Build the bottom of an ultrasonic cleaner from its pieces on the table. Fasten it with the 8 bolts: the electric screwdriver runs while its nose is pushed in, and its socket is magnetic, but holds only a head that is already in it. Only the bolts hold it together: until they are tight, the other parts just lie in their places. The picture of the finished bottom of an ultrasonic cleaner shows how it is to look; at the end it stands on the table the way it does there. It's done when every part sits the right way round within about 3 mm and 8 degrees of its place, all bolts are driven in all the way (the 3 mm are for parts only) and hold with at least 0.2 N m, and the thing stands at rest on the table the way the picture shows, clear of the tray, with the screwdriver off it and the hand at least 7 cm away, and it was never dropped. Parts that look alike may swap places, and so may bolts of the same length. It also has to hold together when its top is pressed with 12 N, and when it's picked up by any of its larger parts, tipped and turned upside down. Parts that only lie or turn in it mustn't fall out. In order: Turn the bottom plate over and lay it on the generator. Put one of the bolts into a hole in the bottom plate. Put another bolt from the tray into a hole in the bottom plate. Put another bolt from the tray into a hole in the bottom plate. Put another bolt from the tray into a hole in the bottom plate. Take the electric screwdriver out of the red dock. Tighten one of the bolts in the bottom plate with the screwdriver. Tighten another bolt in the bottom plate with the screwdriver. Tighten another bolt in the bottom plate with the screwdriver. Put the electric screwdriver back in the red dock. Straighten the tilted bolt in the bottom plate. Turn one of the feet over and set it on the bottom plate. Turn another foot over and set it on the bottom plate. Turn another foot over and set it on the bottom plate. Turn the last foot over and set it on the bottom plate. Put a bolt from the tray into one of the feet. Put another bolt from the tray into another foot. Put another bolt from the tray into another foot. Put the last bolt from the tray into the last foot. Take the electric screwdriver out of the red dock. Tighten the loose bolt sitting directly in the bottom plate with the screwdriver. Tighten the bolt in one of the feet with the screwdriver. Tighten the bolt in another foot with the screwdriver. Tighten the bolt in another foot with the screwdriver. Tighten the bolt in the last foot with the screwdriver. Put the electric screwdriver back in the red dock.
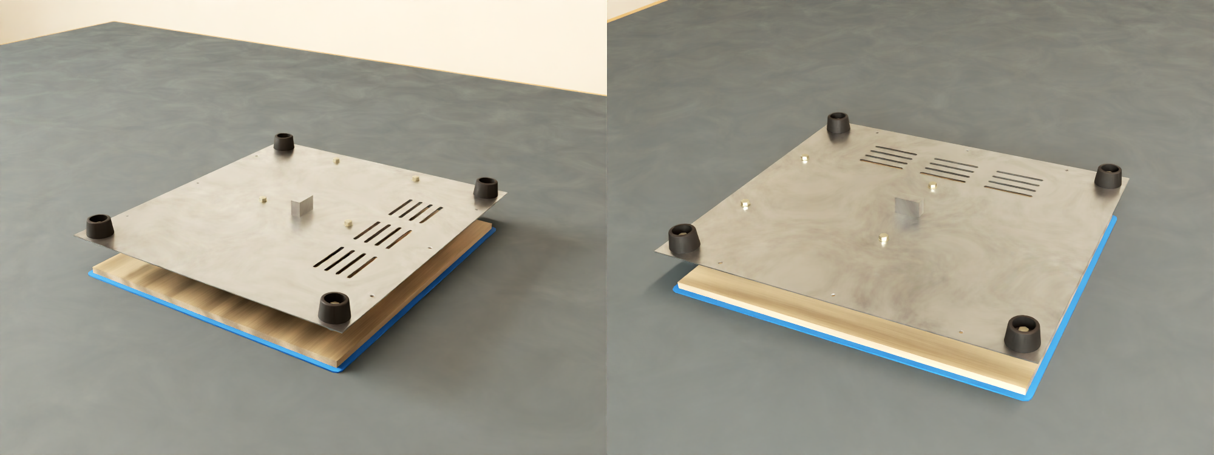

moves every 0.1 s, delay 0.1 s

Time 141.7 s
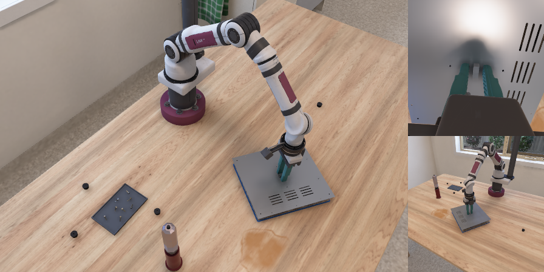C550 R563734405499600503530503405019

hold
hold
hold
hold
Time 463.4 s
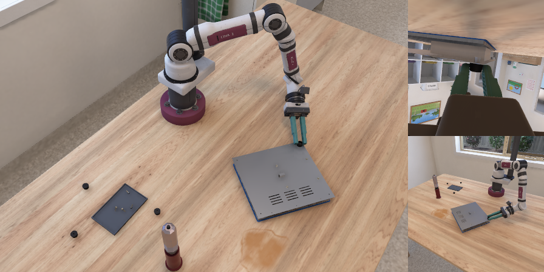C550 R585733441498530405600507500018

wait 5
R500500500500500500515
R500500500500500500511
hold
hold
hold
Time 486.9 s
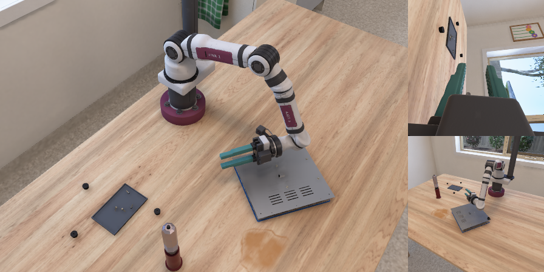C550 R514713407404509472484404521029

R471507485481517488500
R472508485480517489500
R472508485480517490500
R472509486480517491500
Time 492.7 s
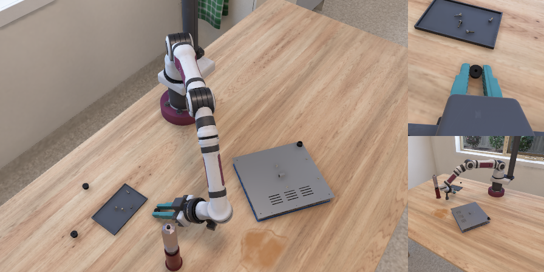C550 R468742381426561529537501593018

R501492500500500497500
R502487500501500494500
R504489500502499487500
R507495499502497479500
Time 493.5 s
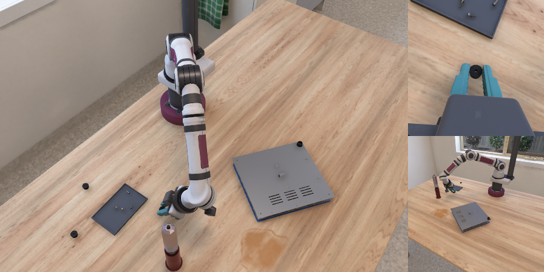C550 R473737380461589525526485595018

R515501499497496471500
R515500500496495471500
R515499501495495472500
R516499501494495472500
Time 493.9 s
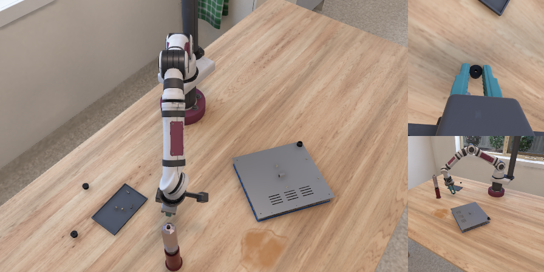C550 R478736380492598518514483597018

R516499502493495472500
R515498502492495472500
R514498501490496473500
R512499500490496475500
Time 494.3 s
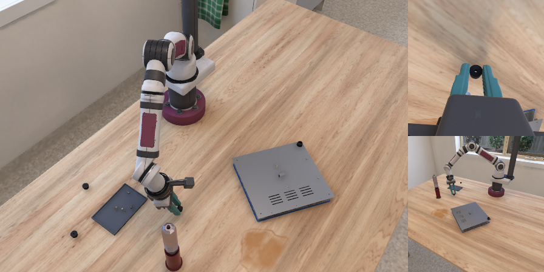C550 R483735381533594506501493600018

R509505499492497481500
R506511498494499488500
R503513499496500494500
R501511500498500498515
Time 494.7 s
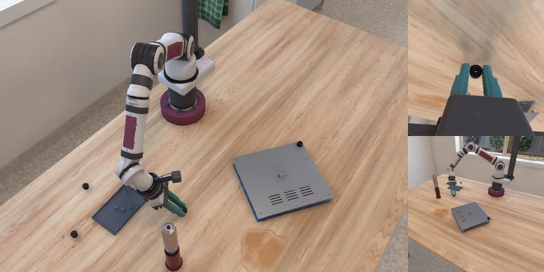C550 R485739381551586499498503600018

R500506500500500500511
hold
R500500500500500500500
hold
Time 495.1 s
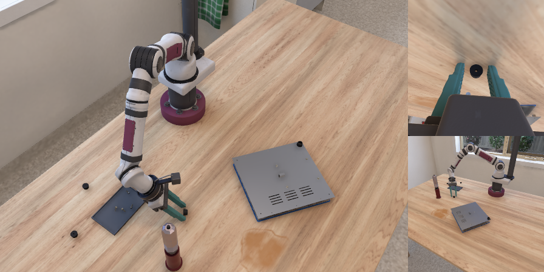C550 R485740381551586499498503600033

hold
R500500500500500500506
hold
hold
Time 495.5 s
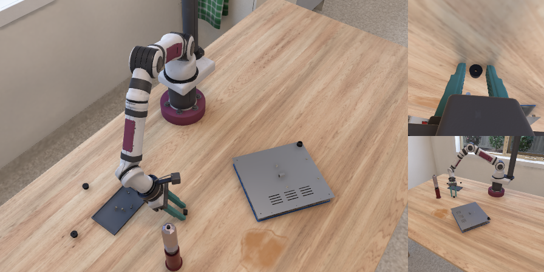C550 R485740381551586499498503600029

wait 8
R500499500500500503500
R500499499500500507500
R501499500499500513500
R501499501499500518500
R501499500499500522500
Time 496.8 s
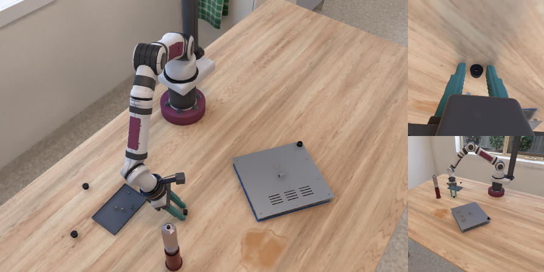C550 R486740381539592498498503600029

R502499500500500524500
R502500500500499525500
R502500500499499526500
R502501500498500526500
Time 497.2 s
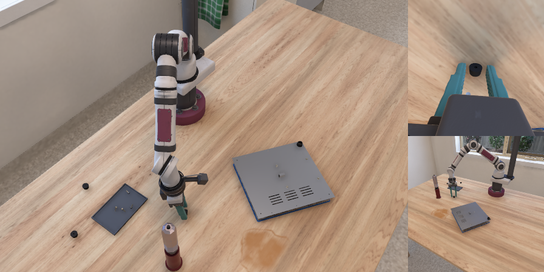C550 R487740381507600498496502600029

R503501500499500525500
R502502499499500524500
R501502499499500522500
R501501499499500517500
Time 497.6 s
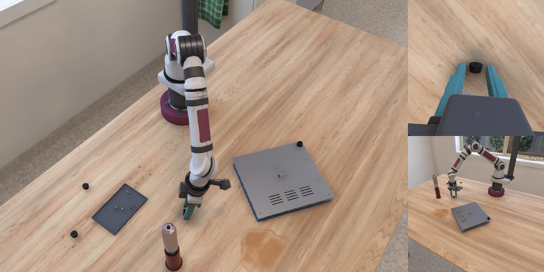C550 R489741381476597497495502600029

R500501500499500512471
R500501500499500507500
hold
hold
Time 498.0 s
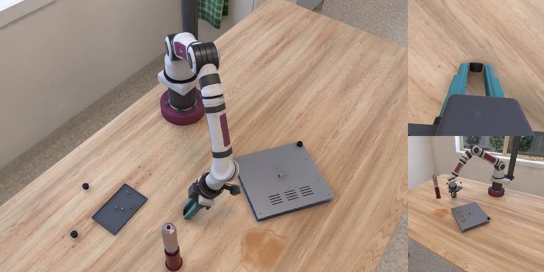C550 R490742381458591496495502600019

hold
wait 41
R500498500
R502492501501500498500
R505487502502500495500
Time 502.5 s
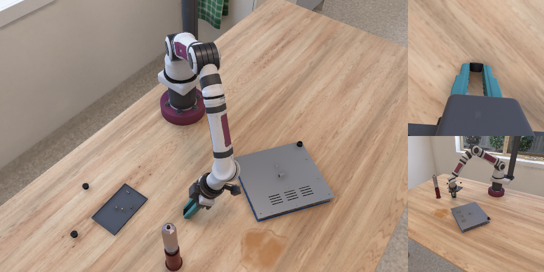C550 R490742381458591496495502600018

R513488504504501488500
R521492505505501481500
R528494504505500476500
R532494503505500474500
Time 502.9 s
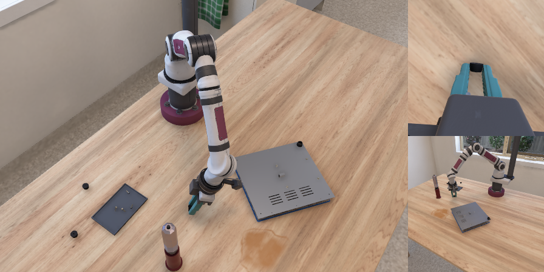C550 R494737382472596500495499600018

R533494501504500472500
R533494500503500471500
R533495500502500472500
R533496499502500472500
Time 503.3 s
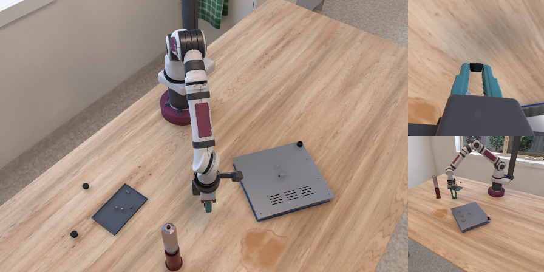C550 R508733383514599505493496600018

R533496499502500471500
R533496499501500471500
R533496498501500472500
R533495497500500472500
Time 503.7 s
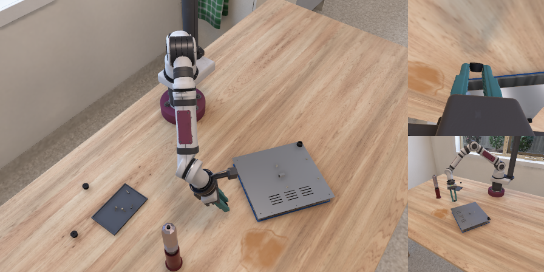C550 R519732382546589507492496600018

R533494495500500471500
R531493493500500471500
R530492491501498472500
R529492491501496473500
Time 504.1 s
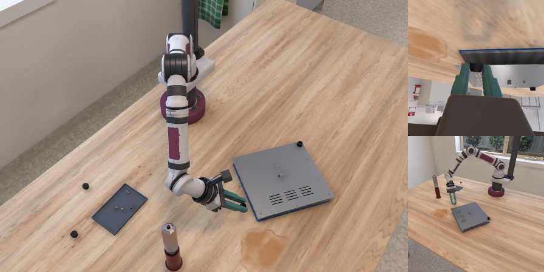C550 R531730380576565508490499599018

R525494492502495475500
R519498494502496479500
R511506497502498486500
R505511499501499493500
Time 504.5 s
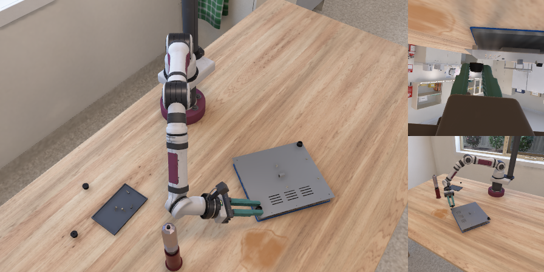C550 R540728377592536515483502599018

R502509500
R501504500
hold
hold
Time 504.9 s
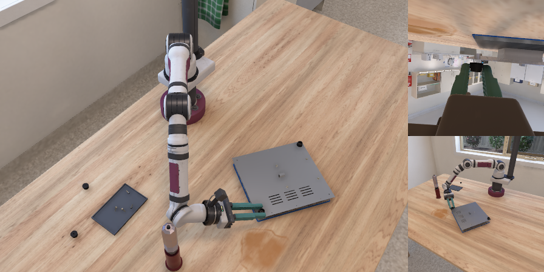C550 R542732377594530516482502598018

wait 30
R500501500
R499503500
R499504500
R500504500
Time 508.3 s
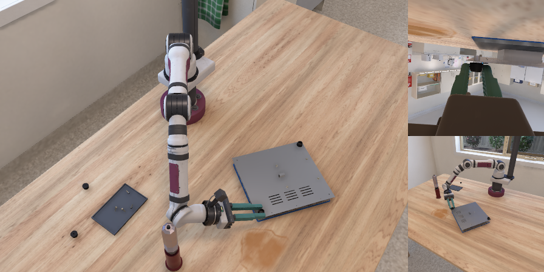C550 R541732377594530516482502598018

R500503499
hold
R500502500
hold
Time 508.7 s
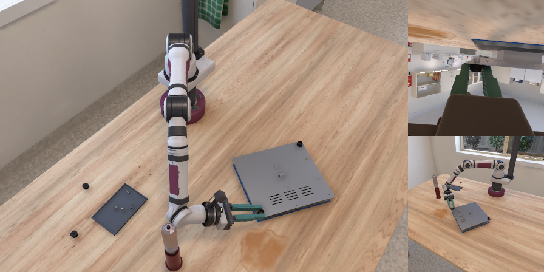C550 R541733377594530517482502598018

hold
hold
hold
hold
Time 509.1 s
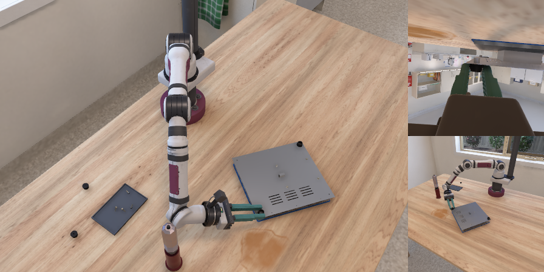C550 R541733377594530516482502598018

hold
hold
hold
hold
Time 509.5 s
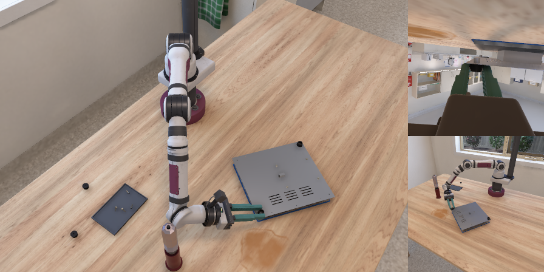C550 R541733377594530516482502598018

R500502500500500501514
R500502500500500501511
hold
hold
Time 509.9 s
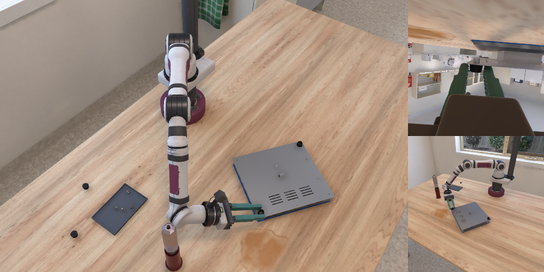C550 R541733377594530516482502598028

hold
hold
hold
hold
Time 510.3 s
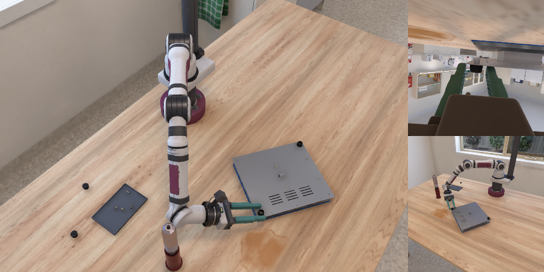C550 R541733377594530516482501598029

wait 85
R500500500
R497495499497500500500
R492488498494500501500
R481489497488500502500
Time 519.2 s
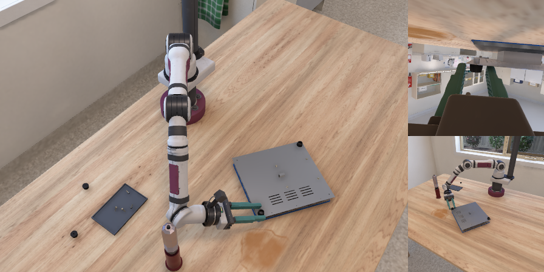C550 R541733377594531516482503598029

R469495497481500503500
R460500497476499505500
R456501499473497506500
R454502499473495507500
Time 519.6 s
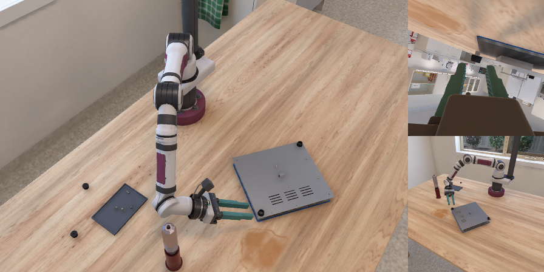C550 R530730376592538507482526595029

R454504499473494508500
R452504499473493510500
R450502498474492510500
R448500497475491510500
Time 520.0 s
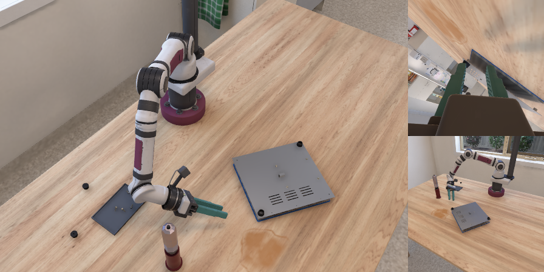C550 R510732376587549496471557577029

R447501495475490511500
R447501493475490512500
R447500492476490512500
R447499492476489512500
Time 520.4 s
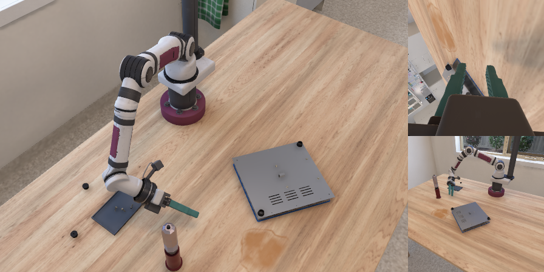C550 R489733374580558488454574548029

R448499492476489512500
R447500491476489513500
R446500490476490513500
R445499490476490513500
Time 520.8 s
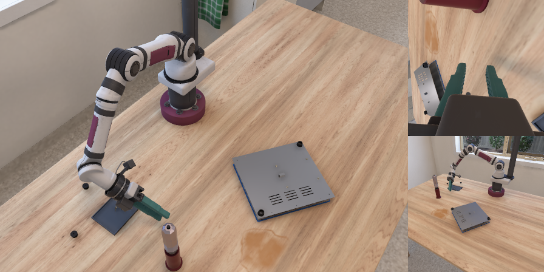C550 R467732371572565478436575514029

R445499490476490514500
R446500491476490514500
R446500491476490514500
R447500490477490514500
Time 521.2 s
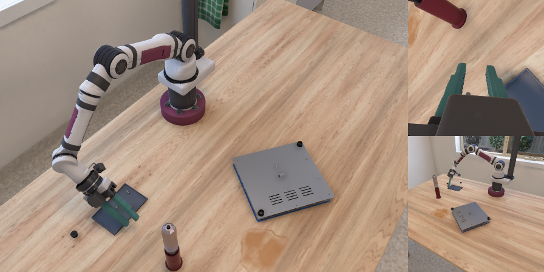C550 R442732366563569464423558476029

R448501490477491514500
R449501490476491514500
R449502491476491515500
R452504493478492515500
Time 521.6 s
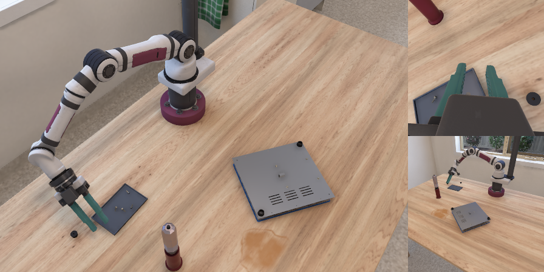C550 R423732363557567452419534452029

R456506495480493514500
R469510497486496510500
R483514499492498506500
R493512500496500503500
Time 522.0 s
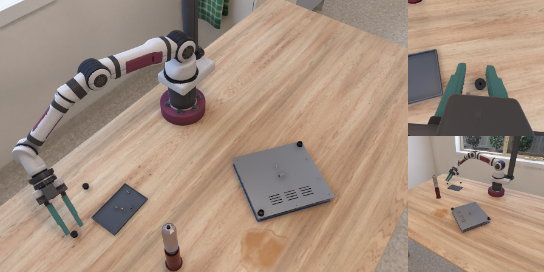C550 R406734361551562440421505438029

hold
hold
hold
hold
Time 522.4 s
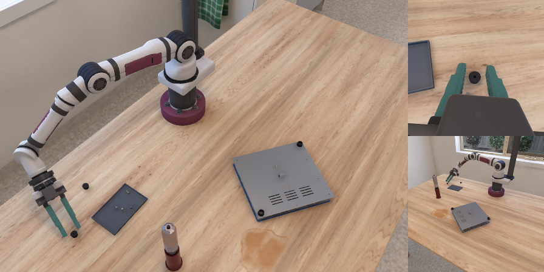C550 R404737361549561438421501438029

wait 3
R500504500
R500508500
R500509501
R500508501
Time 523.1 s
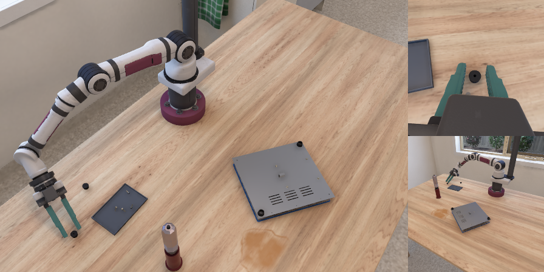C550 R404738361549561438421501438029

R500508500
R500507500
R500505500
hold
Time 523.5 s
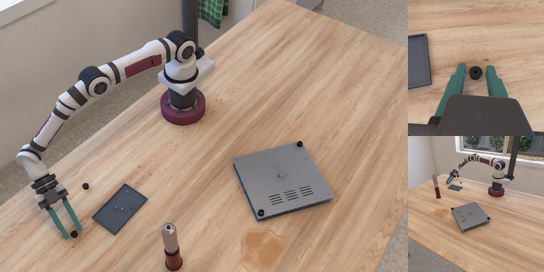C550 R404741361549561438421501438029

hold
R500500500500500500471
hold
hold
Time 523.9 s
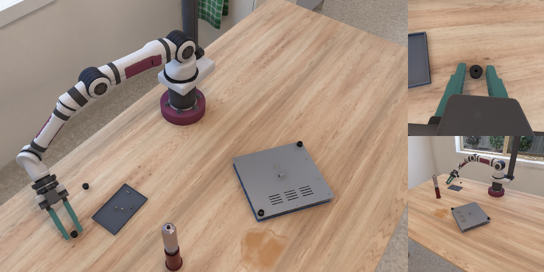C550 R404742361549561438421501438019

hold
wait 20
R501497500501500501500
R503490500502499502500
R510484501504496504500
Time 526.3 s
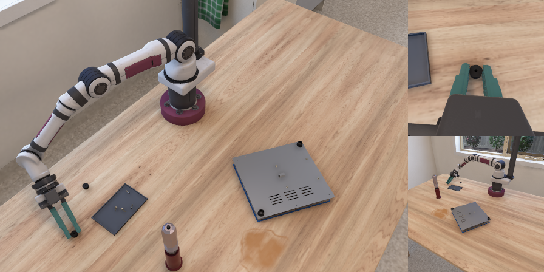C550 R405742361549562438421501438018

R524483502509491509500
R536485505513488514500
R544487508515485517500
R546490512515484518500
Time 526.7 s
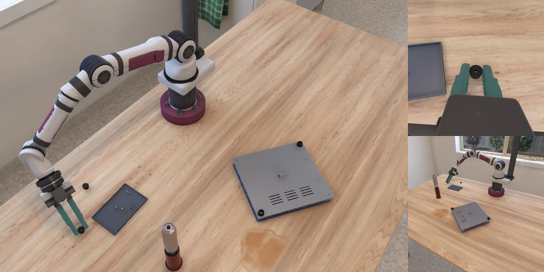C550 R415734362545576453429498429018

R547492514515483519500
R547495515514483520500
R547498515514484521500
R546501515513484521500
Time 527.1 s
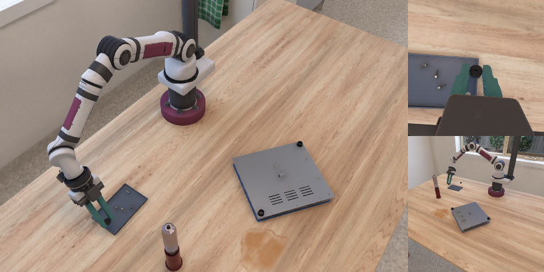C550 R433731365531592476445497416018

R546502513512484521500
R546503512511484521500
R546504511510485522500
R545505511509485523500
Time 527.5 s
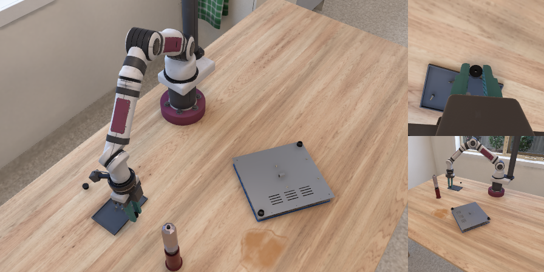C550 R455731371501600498469498405018

R544506511508485523500
R542506510507485522500
R540507509505485522500
R536509507503486521500
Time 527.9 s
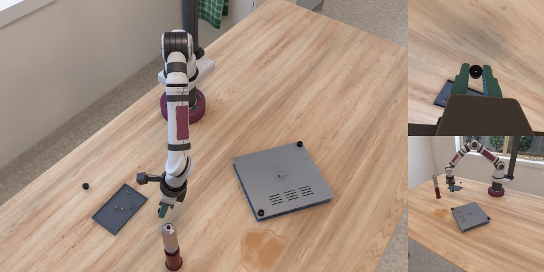C550 R474734374468595505489502401018

R527513505501490516500
R517515503500494510500
R508514502
R503511501500499500515
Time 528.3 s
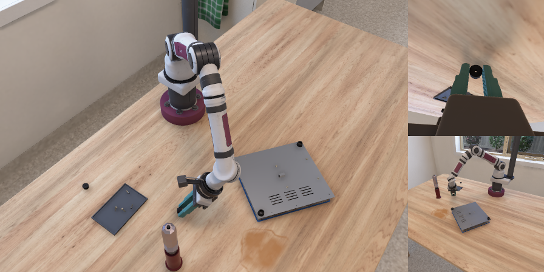C550 R485739376449586502502503400018

R500506500500500499511
hold
hold
hold
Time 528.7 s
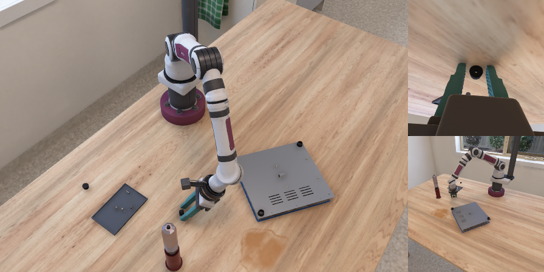C550 R486741376449586502502503400029

hold
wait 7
R500499500500500496500
R499499500500500491500
R498499500501500485500
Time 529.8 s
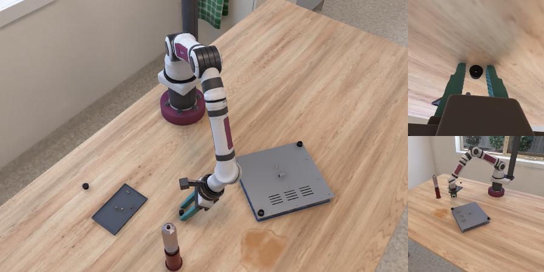C550 R485741376453588502502503400029

R499499500501499481500
R499499500501500478500
R499499501501500476500
R498499500501500474500
